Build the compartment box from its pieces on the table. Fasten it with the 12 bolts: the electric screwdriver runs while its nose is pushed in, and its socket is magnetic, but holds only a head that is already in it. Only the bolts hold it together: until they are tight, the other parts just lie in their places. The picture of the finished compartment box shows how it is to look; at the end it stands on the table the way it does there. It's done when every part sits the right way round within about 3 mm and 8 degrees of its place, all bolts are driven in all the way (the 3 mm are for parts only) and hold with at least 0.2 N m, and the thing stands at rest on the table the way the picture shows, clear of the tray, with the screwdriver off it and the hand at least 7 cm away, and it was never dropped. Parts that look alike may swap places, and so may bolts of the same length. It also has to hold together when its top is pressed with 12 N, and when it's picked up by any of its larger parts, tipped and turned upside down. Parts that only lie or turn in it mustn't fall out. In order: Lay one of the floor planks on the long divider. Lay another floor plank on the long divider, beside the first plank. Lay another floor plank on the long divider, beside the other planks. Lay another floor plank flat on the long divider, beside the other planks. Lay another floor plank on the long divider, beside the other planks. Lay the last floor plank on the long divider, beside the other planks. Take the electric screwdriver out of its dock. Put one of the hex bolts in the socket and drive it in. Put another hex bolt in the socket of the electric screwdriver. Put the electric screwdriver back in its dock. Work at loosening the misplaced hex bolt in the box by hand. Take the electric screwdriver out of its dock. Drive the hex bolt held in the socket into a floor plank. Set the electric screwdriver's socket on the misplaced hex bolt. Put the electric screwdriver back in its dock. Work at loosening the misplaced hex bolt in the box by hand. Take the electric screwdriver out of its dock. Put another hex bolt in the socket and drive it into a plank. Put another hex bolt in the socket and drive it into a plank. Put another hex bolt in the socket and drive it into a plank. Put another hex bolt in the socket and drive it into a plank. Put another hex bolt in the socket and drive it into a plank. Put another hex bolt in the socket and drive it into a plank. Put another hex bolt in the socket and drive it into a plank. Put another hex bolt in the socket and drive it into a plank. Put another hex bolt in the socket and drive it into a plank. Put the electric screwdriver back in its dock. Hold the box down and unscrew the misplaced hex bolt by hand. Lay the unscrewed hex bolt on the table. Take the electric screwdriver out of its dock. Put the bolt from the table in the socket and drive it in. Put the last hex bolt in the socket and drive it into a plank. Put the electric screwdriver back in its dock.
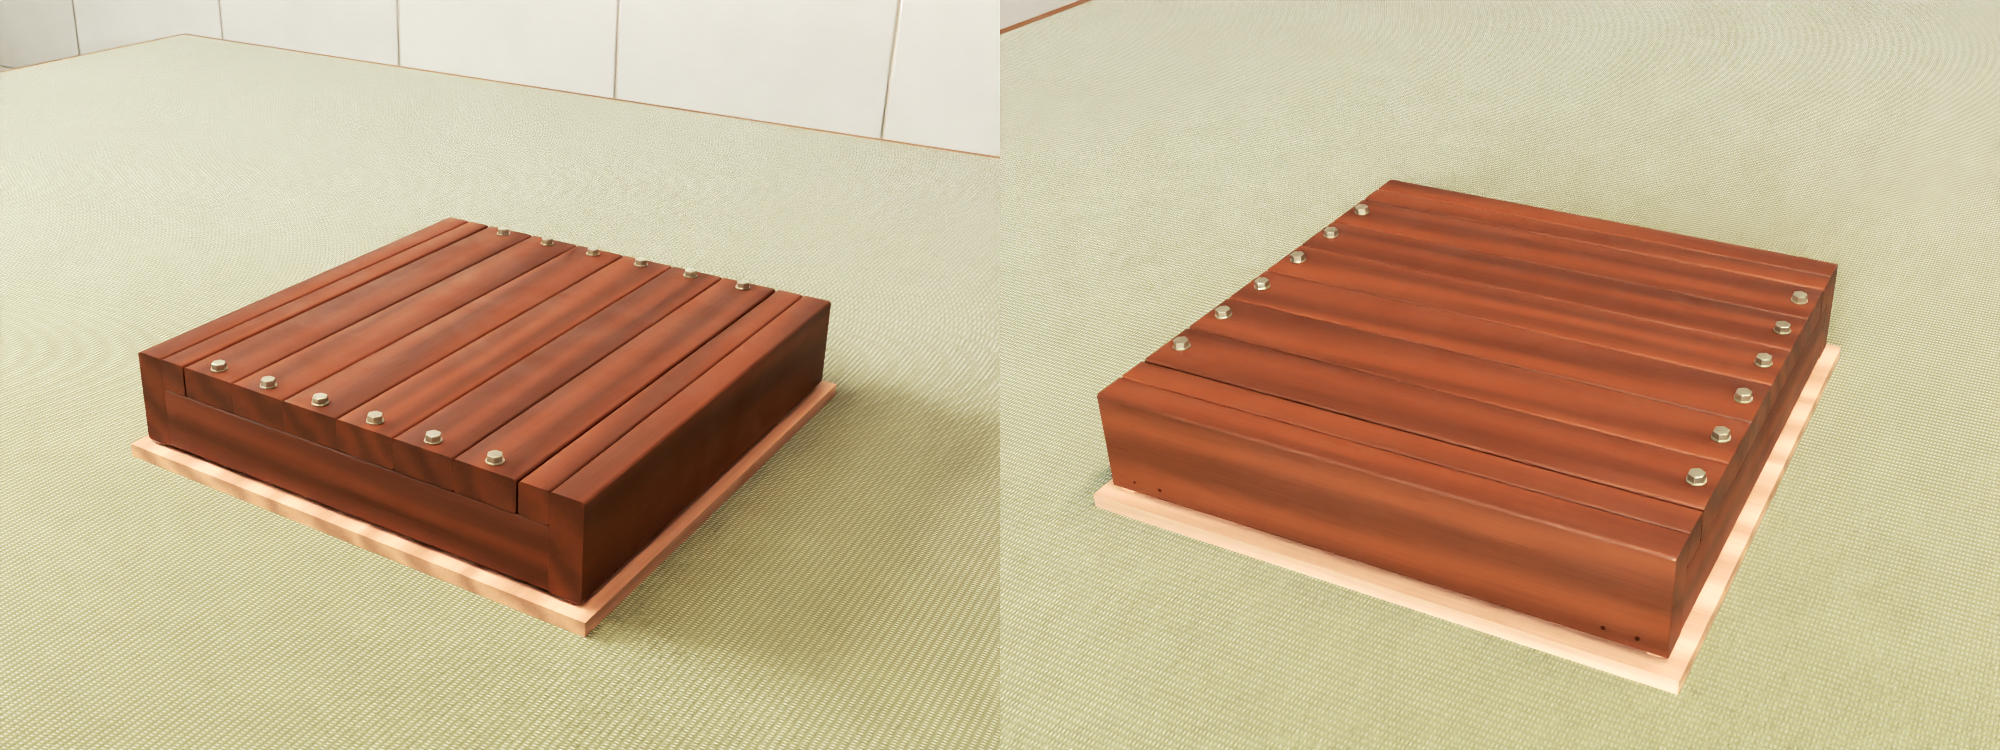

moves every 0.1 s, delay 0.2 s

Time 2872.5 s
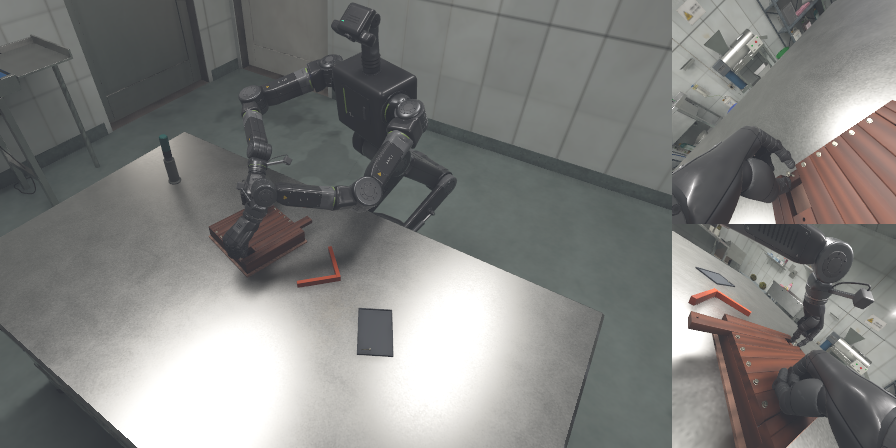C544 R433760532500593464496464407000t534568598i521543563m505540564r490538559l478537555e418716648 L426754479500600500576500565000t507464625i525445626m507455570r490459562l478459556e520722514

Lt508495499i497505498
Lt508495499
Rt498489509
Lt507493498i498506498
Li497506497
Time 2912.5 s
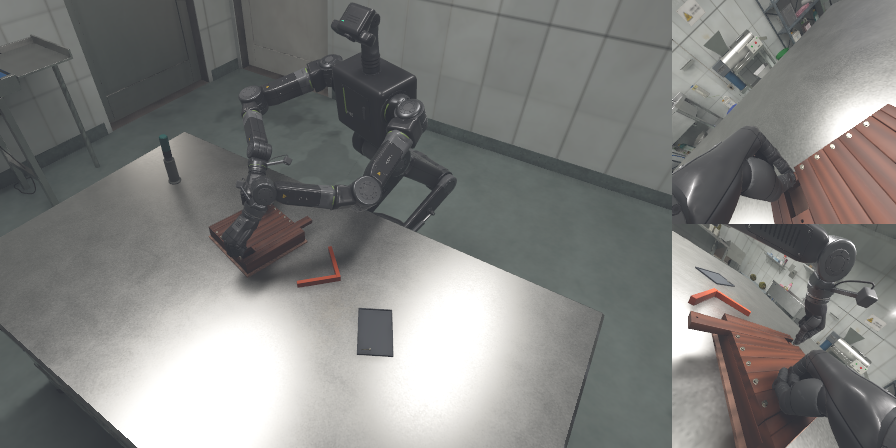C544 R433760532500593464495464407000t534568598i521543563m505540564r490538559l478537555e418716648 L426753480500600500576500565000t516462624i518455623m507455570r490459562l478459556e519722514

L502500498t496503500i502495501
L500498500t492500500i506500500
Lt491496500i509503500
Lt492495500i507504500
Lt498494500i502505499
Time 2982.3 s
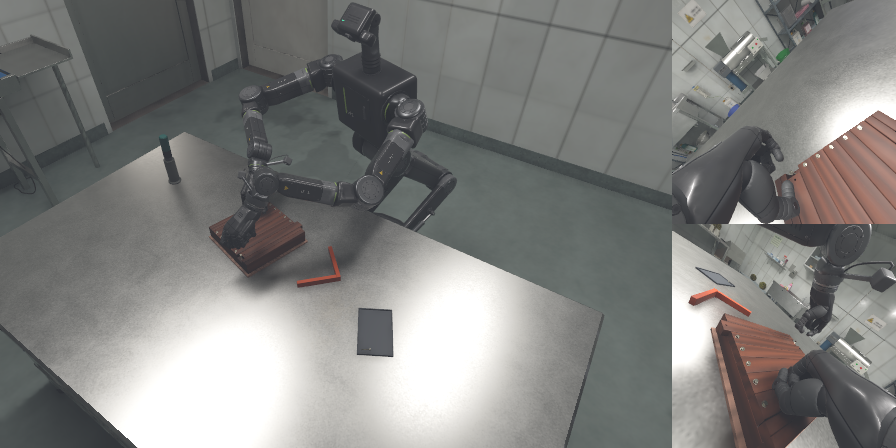C544 R434760532500593464496464407000t534568598i521543563m505540564r490538559l478537555e418716648 L428746483500600500576499564017t517477607i518433608m507456574r490459566l479461559e521720512

Lt500496498i500504498m500500497r500500498l500499498
Rt498488510 Lt500499500i500499500m499500500r500500501l501500500
Ll500500501
Lm500500502l500500501
hold
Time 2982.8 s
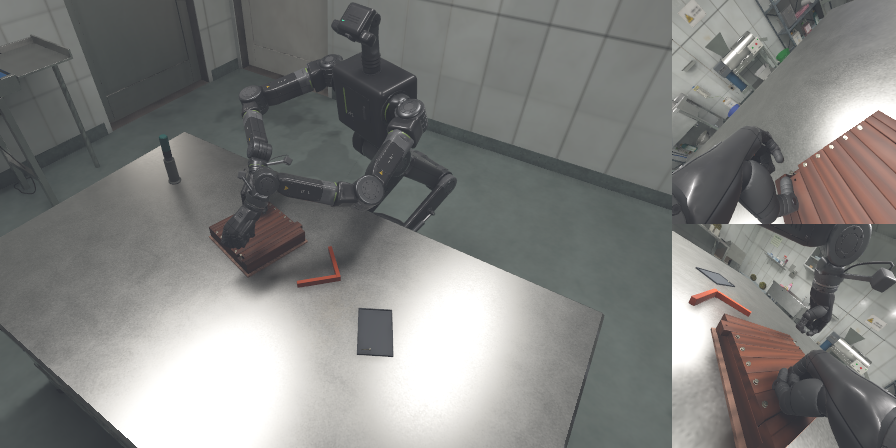C544 R434760532500593464496464407000t534568598i521543563m505540564r490538559l478537555e418716648 L428746483500600500576499564012t517473606i518435607m506456573r490459565l479461559e521720512

hold
hold
hold
hold
hold
hold
hold
hold
hold
Rt498488509
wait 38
L500500500t500497500i500503500
L499504497500501500500t500495500i500505500
L499509494500502500500i500505500
L498513492500503500500i500505500
Rt499488510 L498514491500504500500i500505500
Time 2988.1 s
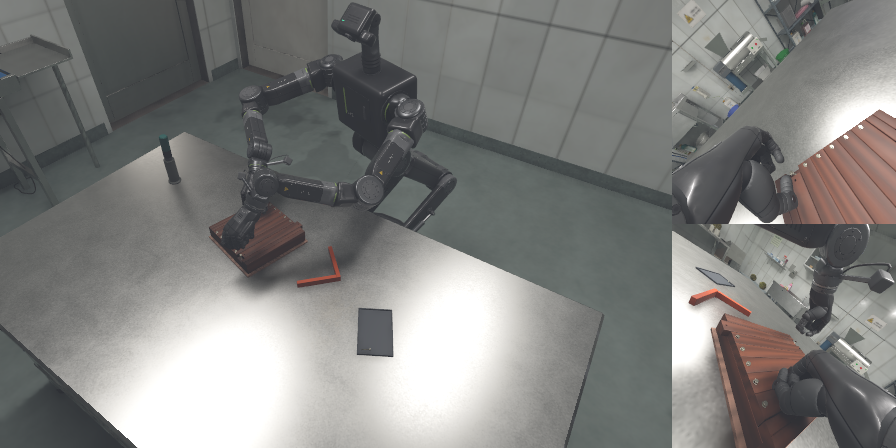C544 R434760532500593464496464407000t534568598i521543563m505540564r490538559l478537555e418716648 L428747482501600500577499564008t517469607i518437608m506456574r490459566l478461559e521720512

L498512493t500498500
L499509496499502500500t500497500i500502500
L500506499t500499499
L501505500t501499498i501503498m500500499r500500499
Lt501497497i501505497m500500497r500500497l501500497
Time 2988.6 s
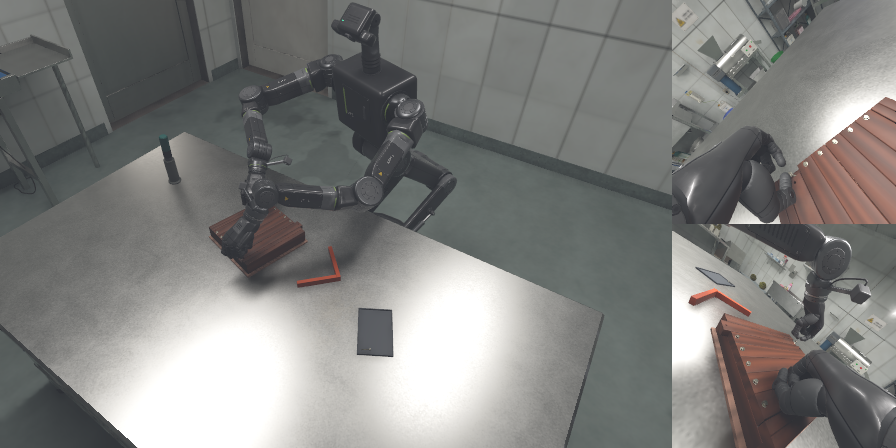C544 R434760532500593464496464407000t534568598i521543563m505540564r490538559l478537555e418716648 L427753479501600500580499560002t517466607i518442608m506456574r490459566l478461559e520721513

Lt501496498i501505497m500500497
Lt499499502i499497502m500500501r500500501l500500501
Rt498488509 Lt499501502i499496502l500500502
Lr500500502
Ll500500501
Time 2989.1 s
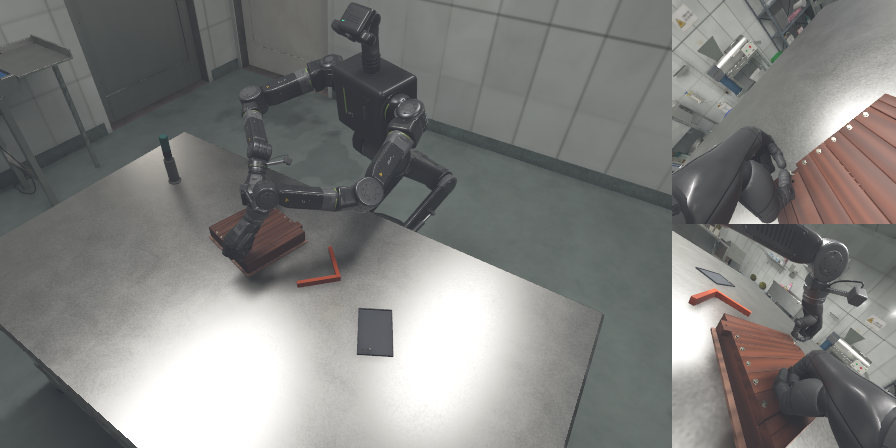C544 R433760532500593464496464407000t534568598i521543563m505540564r490538559l478537555e418716648 L427754479501600500580500560000t518463605i519444607m507457573r490460565l479461558e521722513

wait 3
L500500500
L500501500
L500502500
L500503500
L500502500501500501500
L500502501
L500501500
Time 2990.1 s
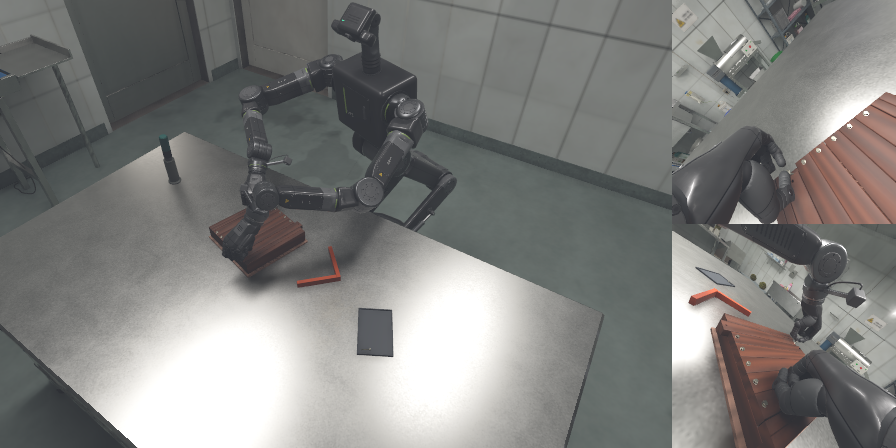C544 R434760532500593464496464407000t534568598i521543563m505540564r490538559l478537555e418716648 L427755478501600500580500560000t517464606i518442608m507456574r490460566l479461560e521723513

L500501500
hold
hold
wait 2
Lt501500501
hold
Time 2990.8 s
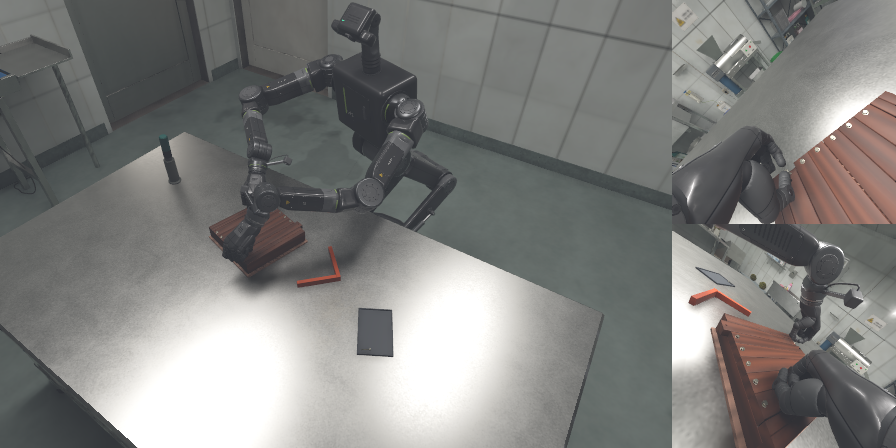C544 R434760532500593464496464407000t534568598i521543563m505540564r490538559l478537555e418716648 L427756478500600500580500560000t517464606i518442608m507456574r490460566l479461560e521723513

hold
hold
Rt498489510 Lt500496500i501504500
hold
Lt499502500i500505500
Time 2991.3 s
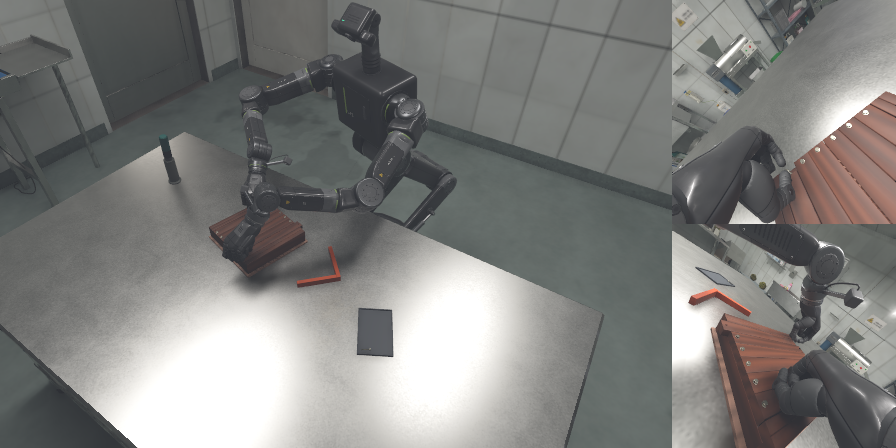C544 R434760532500593464496464407000t534568598i521543563m505540564r490538559l478537555e418716648 L427756478500600500580500560000t518464606i518442608m507456574r490460566l479461560e521723513

Lt500500499i499500500
Lt500498498i500501499m500500499r500500499l500500499
Lt501495498i501503498m500500497r500500497l500500497
Rt497488509 Ll501500497
Lm500500497r500500497
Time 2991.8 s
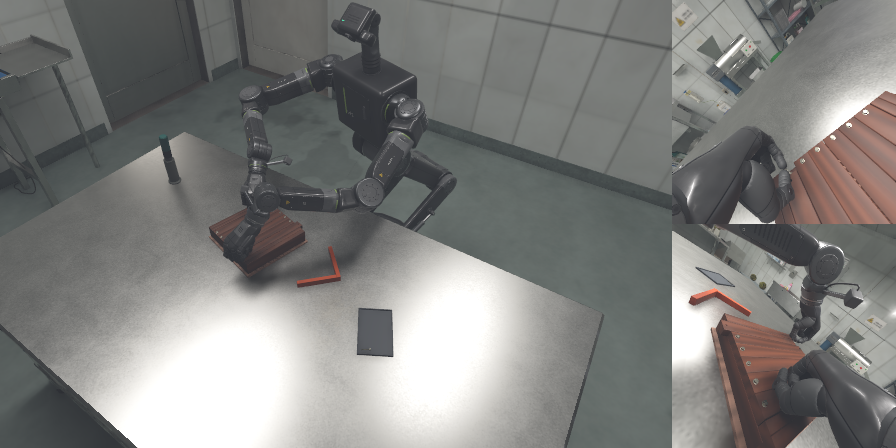C544 R434760532500593464496464407000t534568599i521543563m505540564r490538559l478537555e418716648 L427756479500600500580500560000t517463606i519446607m507456573r490460566l479461559e521723513

Lt500494498i500504498m500500497r500500497l501499498
Lt500494497m500500497r500500497l500500498
Lt501493497i501505497m500500497r500500497l500500498
Rt498488510 L499500500m500500497r500500497l500500498
Lm500500497l500499498
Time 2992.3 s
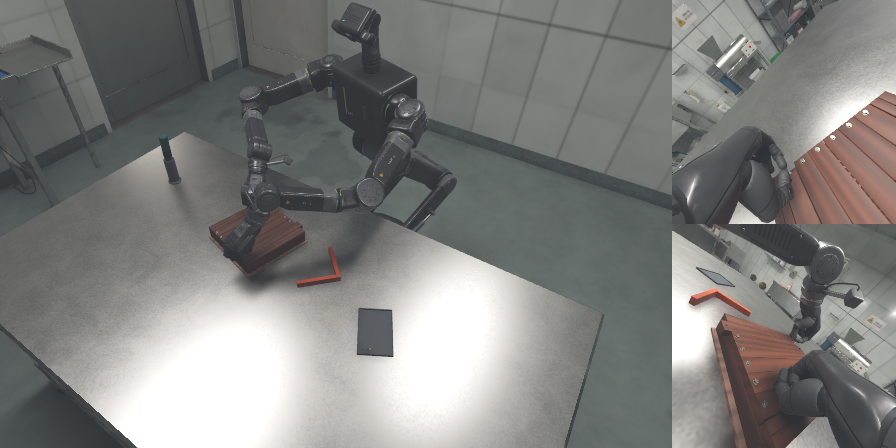C544 R434760532500593464496464407000t534568598i521543563m505540564r490538559l478537555e418716648 L427756479500600500580500560000t517462606i519446608m507456569r490460561l479460555e521723513

Lm500500497r500499498l500499498
Lr500499498l500499498
Lm500499498
Lr499499499l500499499
Lr499499499
L499500500500499500500
L499500500500493500500r500499499
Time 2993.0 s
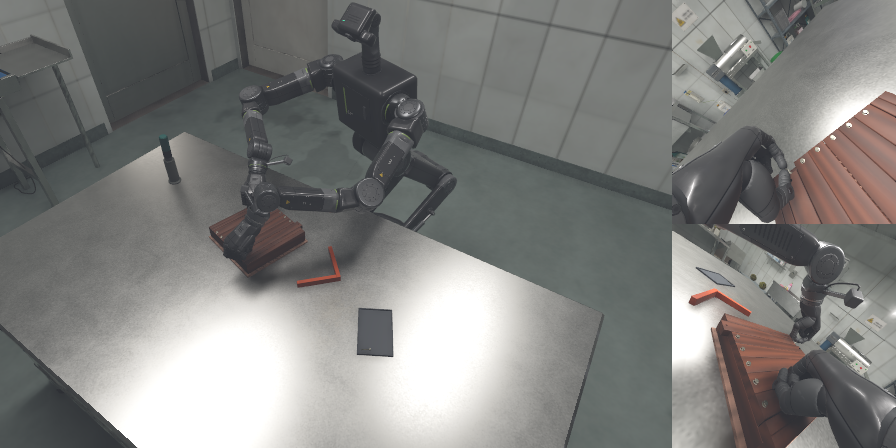C544 R434760532500593464496464407000t534568599i521543563m505540564r490538559l478537555e418716648 L427756479500600500580500560000t518462606i519447608m507455563r490458557l478459551e521723513

L499500501500487500500e496498501
L500500501500483500500
L499500501500483500500
Rt498487509 L499500501500483500500
L499500500500483499500
